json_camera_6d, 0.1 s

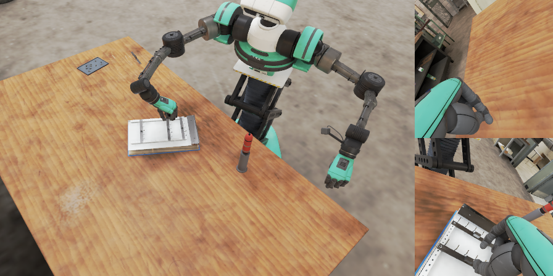R -173 -88 1438, -6 67 74, 99 -2 10, 10, tips 15 29 125, 15 65 125, 6 44 74, -10 40 66, -21 39 60. L 451 175 1222, -6 68 73, 49 -62 61, 0, tips 10 -56 118, 20 -37 118, 6 -45 63, -10 -43 56, -21 -42 51. Base. Camera 1115, 6 -67 -74
{"right": {"position": [-0.173, -0.088, 1.438], "rotation": [-0.086, -0.742, 0.665, 0.994, -0.023, 0.104], "gripper": 0.010, "thumb": [0.015, 0.029, 0.125], "index": [0.015, 0.065, 0.125], "middle": [0.006, 0.044, 0.074], "ring": [-0.010, 0.040, 0.066], "little": [-0.021, 0.039, 0.060]}, "left": {"position": [0.451, 0.175, 1.222], "rotation": [-0.872, -0.394, 0.290, 0.485, -0.623, 0.614], "gripper": 0.000, "thumb": [0.010, -0.056, 0.118], "index": [0.020, -0.037, 0.118], "middle": [0.006, -0.045, 0.063], "ring": [-0.010, -0.043, 0.056], "little": [-0.021, -0.042, 0.051]}, "base": [0.000, 0.000, 0.000]}

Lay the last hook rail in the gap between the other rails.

{"right": {"position": [-0.184, -0.121, 1.444], "rotation": [0.035, -0.740, 0.672, 0.997, 0.068, 0.022], "gripper": 0.010, "thumb": [0.015, 0.029, 0.125], "index": [0.015, 0.064, 0.126], "middle": [0.006, 0.044, 0.073], "ring": [-0.010, 0.040, 0.066], "little": [-0.021, 0.039, 0.059]}, "left": {"position": [0.451, 0.175, 1.222], "rotation": [-0.872, -0.394, 0.290, 0.485, -0.623, 0.614], "gripper": 0.000, "thumb": [0.017, -0.066, 0.113], "index": [0.021, -0.029, 0.113], "middle": [0.006, -0.044, 0.064], "ring": [-0.010, -0.043, 0.056], "little": [-0.021, -0.041, 0.051]}, "base": [0.000, 0.000, 0.001]}
